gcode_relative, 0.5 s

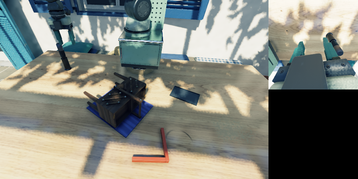R 171 -400 229, 1 0 -100, 19 -98 0, 57. Camera 816 61 502, -74 -9 -66, -14 99 1

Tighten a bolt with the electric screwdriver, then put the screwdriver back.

G91 G1 X-56.4 Y-87.8 Z-11.4 A-0.1 B0.1 C-8.5 S59.7
